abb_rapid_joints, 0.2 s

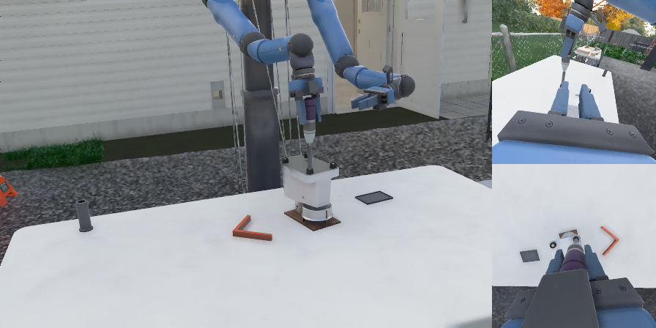R joints -11 55 43 -1 -86 0, 757 -92 1126, 22 3 -98, 17 -98 1, 40. L joints 13 28 61 81 -86 90, 648 123 1129, 29 -95 -15, -96 -29 0, 23. Torso joints 844. Base. Camera 2166 -649 1480, -92 23 -31, 26 96 -6
T_ROB_R: MoveAbsJ [-10.5,55.4,43.3,-0.6,-85.8,0.4], vmax, fine, tool0;
T_ROB_R: g_MoveTo 40.2;
T_ROB_L: MoveAbsJ [13.1,27.8,61.3,81.4,-86.5,89.9], vmax, fine, tool0;
T_ROB_L: g_MoveTo 22.7;
Set_torso [843.5];
Set_base [0.0,0.0,0.0];

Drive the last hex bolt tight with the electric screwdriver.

T_ROB_R: MoveAbsJ [-10.3,55.8,41.0,0.1,-84.2,0.2], vmax, fine, tool0;
T_ROB_R: g_MoveTo 1.2;
T_ROB_L: MoveAbsJ [13.1,28.2,60.7,81.4,-86.4,89.7], vmax, fine, tool0;
Set_base [-0.1,0.1,0.0];
